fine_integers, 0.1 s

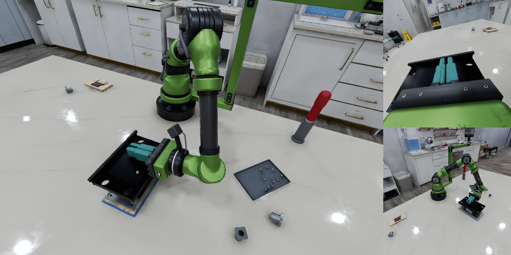R 344 39 102, 1 -99 -15, -100 -1 -2, 6. Camera 607 294 500, -70 -25 -67, -38 92 6
34375,3911,10242,13217,-13311,11519,598

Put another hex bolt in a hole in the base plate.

34379,3911,10155,13215,-13313,11510,2098
